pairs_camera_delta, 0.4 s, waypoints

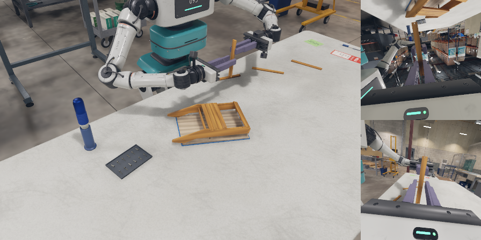R 212 -254 1239, 80 -38 47, 61 50 -62, 28. L 231 -296 1225, -78 39 -48, 62 49 -61, 16. Base. Camera 809, 0 -77 -63

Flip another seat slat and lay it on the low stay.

R: grip=-6 | L: grip=-5 | base forward=+0 left=+0 turn_left=+0.0
